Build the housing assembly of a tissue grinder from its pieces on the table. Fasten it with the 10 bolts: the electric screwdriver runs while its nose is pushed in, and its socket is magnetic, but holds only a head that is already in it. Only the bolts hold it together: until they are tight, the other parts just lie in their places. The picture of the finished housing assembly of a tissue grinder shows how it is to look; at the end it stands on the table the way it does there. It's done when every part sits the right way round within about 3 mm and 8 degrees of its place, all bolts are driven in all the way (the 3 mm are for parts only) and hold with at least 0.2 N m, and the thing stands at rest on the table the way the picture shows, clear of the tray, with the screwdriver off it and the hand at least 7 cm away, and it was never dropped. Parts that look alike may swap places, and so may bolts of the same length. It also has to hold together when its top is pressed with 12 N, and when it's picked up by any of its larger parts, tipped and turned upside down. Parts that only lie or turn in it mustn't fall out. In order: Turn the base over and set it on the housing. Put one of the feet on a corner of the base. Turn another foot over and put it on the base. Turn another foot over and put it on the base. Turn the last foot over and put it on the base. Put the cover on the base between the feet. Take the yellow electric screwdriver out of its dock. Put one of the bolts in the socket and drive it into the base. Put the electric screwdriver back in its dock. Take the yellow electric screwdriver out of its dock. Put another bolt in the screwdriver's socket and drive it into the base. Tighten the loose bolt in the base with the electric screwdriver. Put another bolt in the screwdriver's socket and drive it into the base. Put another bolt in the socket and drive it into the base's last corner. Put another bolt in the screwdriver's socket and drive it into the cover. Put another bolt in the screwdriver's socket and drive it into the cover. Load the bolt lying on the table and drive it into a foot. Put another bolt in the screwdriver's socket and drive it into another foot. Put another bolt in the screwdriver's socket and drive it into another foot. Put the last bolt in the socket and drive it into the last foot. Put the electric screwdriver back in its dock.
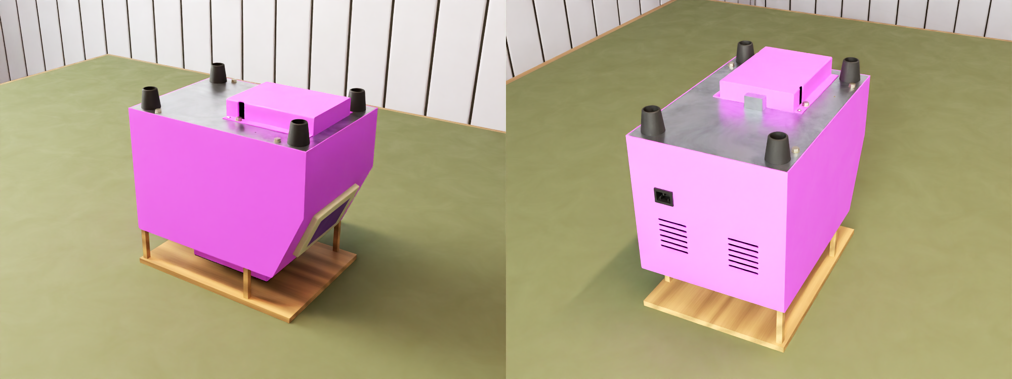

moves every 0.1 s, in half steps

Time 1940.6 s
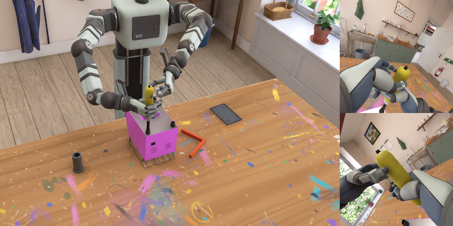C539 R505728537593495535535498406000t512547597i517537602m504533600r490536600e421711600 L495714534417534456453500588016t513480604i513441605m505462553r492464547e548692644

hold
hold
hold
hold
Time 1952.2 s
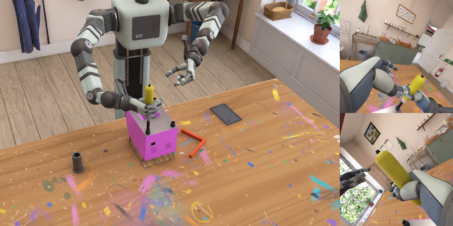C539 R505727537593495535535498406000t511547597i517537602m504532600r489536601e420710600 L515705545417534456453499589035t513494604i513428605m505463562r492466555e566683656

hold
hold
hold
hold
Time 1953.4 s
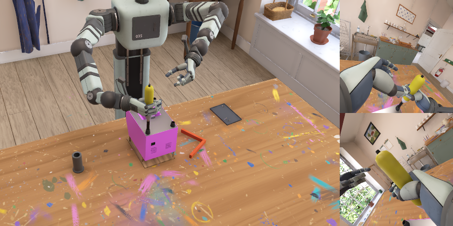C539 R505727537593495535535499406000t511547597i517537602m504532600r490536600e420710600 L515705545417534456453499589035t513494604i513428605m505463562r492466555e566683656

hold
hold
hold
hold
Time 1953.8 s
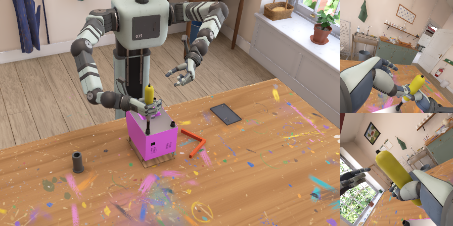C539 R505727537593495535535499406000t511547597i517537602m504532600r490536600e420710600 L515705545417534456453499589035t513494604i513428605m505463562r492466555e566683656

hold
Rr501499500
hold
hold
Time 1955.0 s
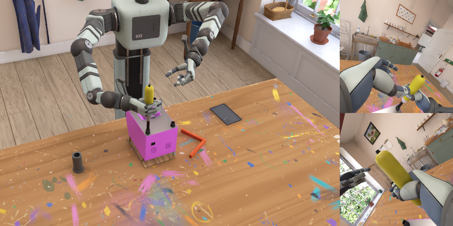C539 R505727537593495535535499406000t511547597i517537602m504532600r490537601e420710600 L515705545417534456453499589035t513494604i513428605m505463562r492466555e566683656

hold
hold
hold
hold
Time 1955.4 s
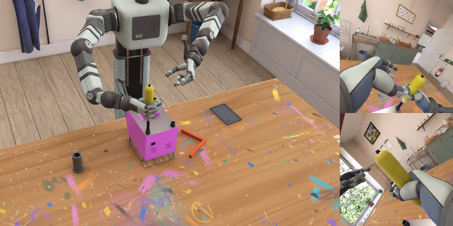C539 R505727537593495535535499406000t511547597i517537602m504532600r490537601e420710600 L515705545417534456453499589035t513494604i513428605m505463562r492466555e566683656

hold
hold
hold
Rt504516490
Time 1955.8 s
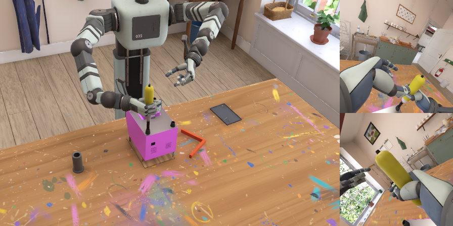C539 R505727537593495535535499406000t511547597i517537602m504532600r490537601e420710600 L515705545417534456453499589035t513494604i513428605m505463562r492466555e566683656

hold
hold
hold
hold
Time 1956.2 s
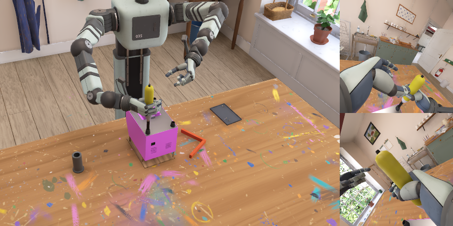C539 R505727537593495535535499406000t511547597i517537602m504533600r490537601e420710600 L515705545417534456453499589035t513494604i513428605m505463562r492466555e566683656

hold
Rt504516491
hold
hold
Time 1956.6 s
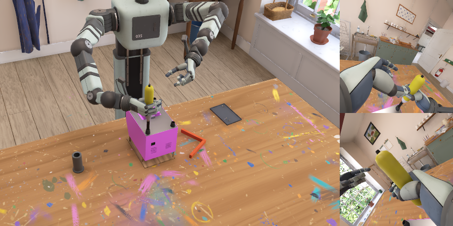C539 R505727537593495535535499406000t511547597i517537602m504532600r490537601e420710600 L515705545417534456453499589035t513494604i513428605m505463562r492466555e566683656

hold
hold
hold
hold
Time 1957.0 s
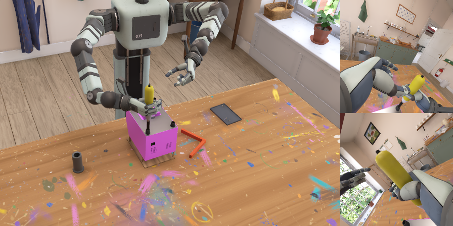C539 R505727537593495535535499406000t511547597i517537602m504532600r490537601e420710600 L515705545417534456453499589035t513494604i513428605m505463562r492466555e566683656

hold
hold
hold
hold
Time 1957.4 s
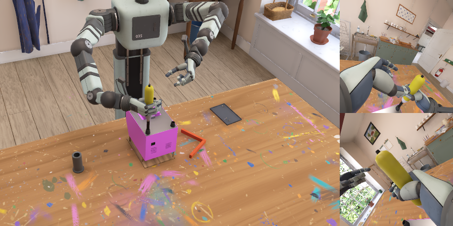C539 R505727537593495535535499406000t511547597i517537602m504532600r490537601e420710600 L515705545417534456453499589035t513494604i513428605m505463562r492466555e566683656

hold
hold
hold
hold
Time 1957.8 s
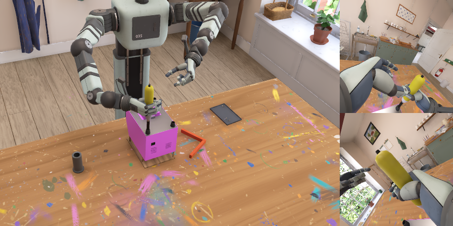C539 R505727537593495535535499406000t511547597i517537602m504532600r490537601e420710600 L515705545417534456453499589035t513494604i513428605m505463562r492466555e566683656

hold
hold
hold
hold
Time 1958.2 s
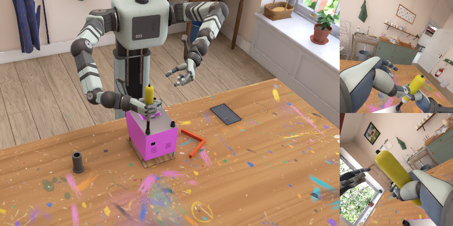C539 R505727537593495535535499406000t511547597i517537602m504532600r490537601e420710600 L515705545417534456453499589035t513494604i513428605m505463562r492466555e566683656

hold
hold
hold
hold
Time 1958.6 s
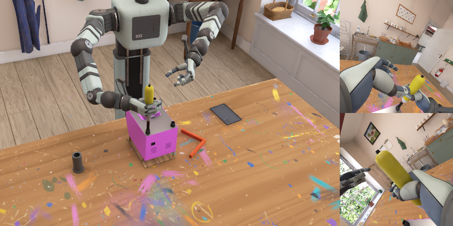C539 R505727537593495535535499406000t511547597i517537602m504532600r490537601e420710600 L515705545417534456453499589035t513494604i513428605m505463562r492466555e566683656

hold
hold
hold
hold
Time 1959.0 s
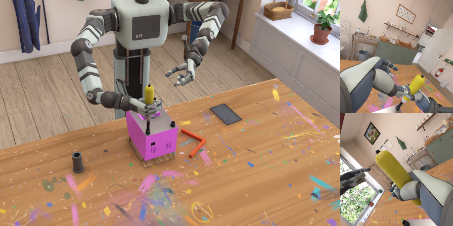C539 R505727537593495535535499406000t511547597i517537602m504532600r490537601e420710600 L515705545417534456453499589035t513494604i513428605m505463562r492466555e566683656

hold
hold
hold
hold
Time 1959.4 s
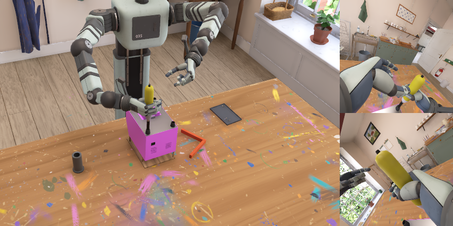C539 R505727537593495535535499406000t511547597i517537602m504532600r490537601e420710600 L515705545417534456453499589035t513494604i513428605m505463562r492466555e566683656

hold
hold
hold
hold
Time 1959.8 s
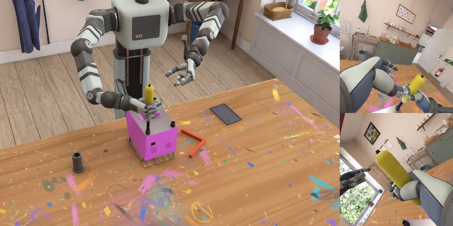C539 R505727537593495535535499406000t511547597i517537602m504532600r490537601e420710600 L515705545417534456453499589035t513494604i513428605m505463562r492466555e566683656

hold
hold
hold
hold
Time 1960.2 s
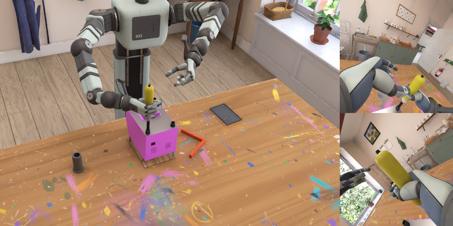C539 R505727537593495535535499406000t511547597i517537602m504532600r490537601e420710600 L515705545417534456453499589035t513494604i513428605m505463562r492466555e566683656

Rt505516490
hold
hold
hold
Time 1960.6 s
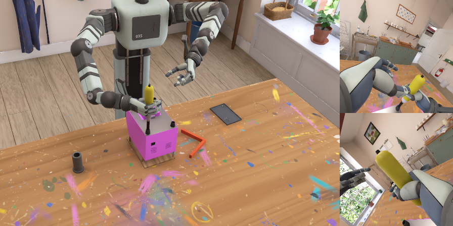C539 R505727537593495535535499406000t512547597i517537602m504533600r490537601e420710600 L515705545417534456453499589035t513494604i513428605m505463562r492466555e566683656

R502496502
R502494502502500502500
R502492502
R502488502
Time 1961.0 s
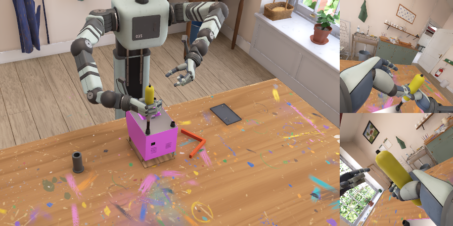C539 R505727537593495535535500406000t512547597i517537602m504533600r490537601e421709600 L515705545417534456453499589035t513494604i513428605m505463562r492466555e566683656

R502488504498500500500
R501488506
hold
hold
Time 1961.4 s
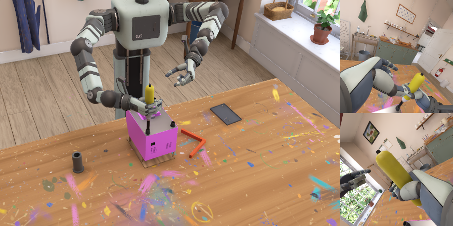C539 R505725537593495535535500406000t512547597i517537602m504532600r490536601e420709600 L515705545417534456454499589035t513494604i513428605m505463562r492466555e566683656

hold
hold
hold
hold
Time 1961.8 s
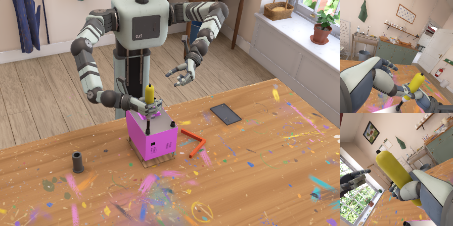C539 R505726537593495535535500406000t512547597i517537602m504532600r490536601e421709600 L515705545417534456453499589035t513494604i513428605m505463562r492466555e566683656

hold
hold
Rt505516491
Li500499500
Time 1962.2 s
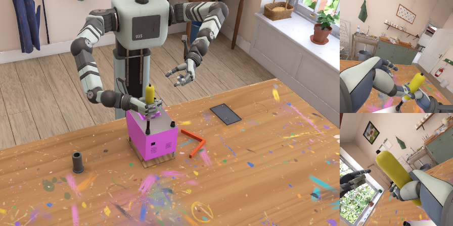C539 R505725537593495535535500406000t512547597i517537602m504532600r490536601e421709600 L515705545417534456454499589035t513494604i513428605m505463562r492466555e566683656

Lt500504501i500495501
Lt500510500i500489500
Lt500514499i500486498
Lt500513498i500489498
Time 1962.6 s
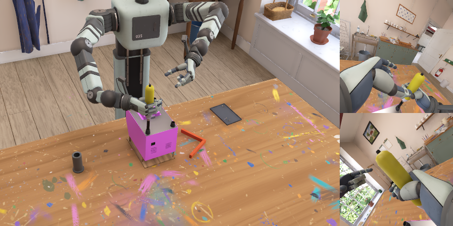C539 R505725537593495535535500406000t512547597i517536602m504532600r490536601e421709600 L515705545417534456453499589050t512503605i513417605m505463562r492466555e566683656

hold
hold
hold
hold
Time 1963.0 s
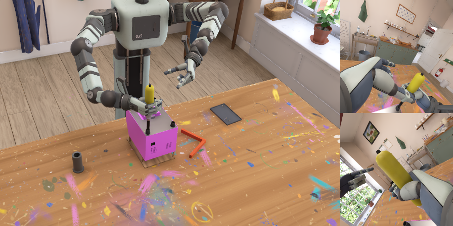C539 R505725537593495535535500406000t512547597i517536602m504532600r490536601e421709600 L515705545417534456453499589061t512511603i512411604m505463562r492466555e566683656

hold
hold
hold
hold
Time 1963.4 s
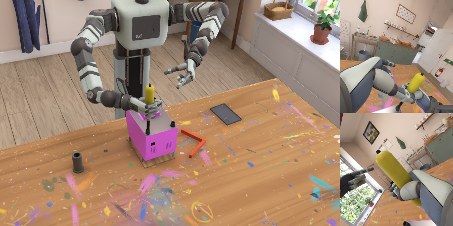C539 R505725537593495535535500406000t512547597i517536602m504533600r490536601e421709600 L515705545417534456453499589061t512511603i512411604m505463562r492466555e566683656

hold
hold
Ri498487493
hold
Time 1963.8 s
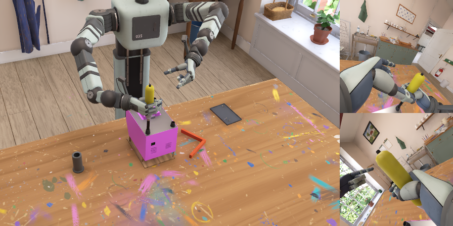C539 R505725537593495535535500406000t512547597i517537602m504533600r490536601e421709600 L515705545417534456453499589061t512511603i512411604m505463562r492466555e566683656

hold
Ri498486492
hold
hold
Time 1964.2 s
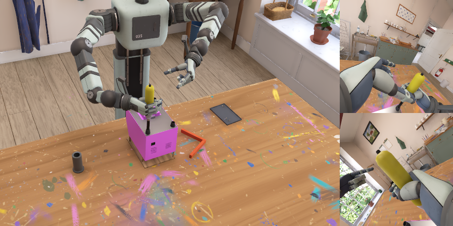C539 R505725537593495535535500406000t512547597i517537602m504533600r490536601e421709600 L515705545417534456453499589061t512511603i512411604m505463562r492466555e566683656

hold
hold
hold
hold
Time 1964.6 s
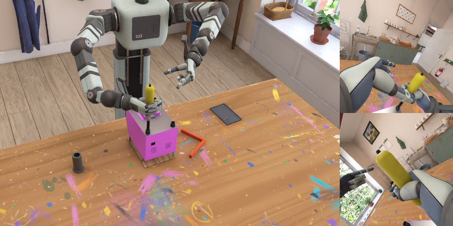C539 R505725537593495535535500406000t512547597i517537602m504532600r490536601e421709600 L515705545417534456453499589061t512511603i512411604m505463562r492466555e566683656

hold
hold
hold
hold
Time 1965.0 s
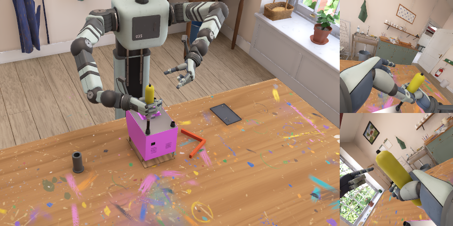C539 R505725537593495535535500406000t512547597i517537602m504532600r490536601e421709600 L515705545417534456453499589061t512511603i512411604m505463562r492466555e566683656

hold
hold
hold
hold
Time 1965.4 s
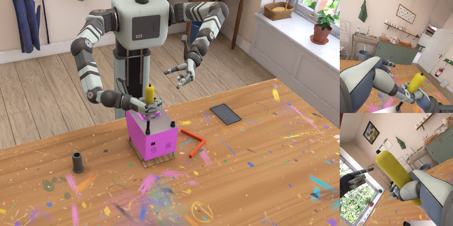C539 R505725537593495535535500406000t512547597i517537602m504532600r490536601e421709600 L515705545417534456453499589061t512511603i512411604m505463562r492466555e566683656

hold
hold
hold
hold
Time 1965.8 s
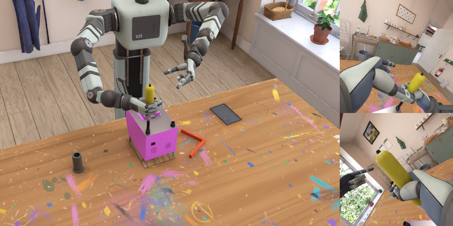C539 R505725537593495535535500406000t512547597i517537602m504532600r490536601e421709600 L515705545417534456453499589061t512511603i512411604m505463562r492466555e566683656

hold
hold
hold
hold
